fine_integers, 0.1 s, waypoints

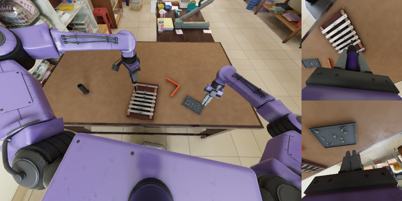R 490 -286 93, -44 18 -88, -36 -93 -1, 7. L 496 185 243, 0 1 -100, 65 76 1, 31. Base. Camera 114 7 702, 47 9 -88, 19 -98 0
48973,-28636,9294,-29080,5398,7265,656,49640,18454,24270,-10858,-29392,-170,3096,0,0,0

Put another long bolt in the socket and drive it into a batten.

51091,-24214,9432,-29525,4258,7368,828,47955,22817,24205,-9732,-29857,-18,2092,-3,0,33
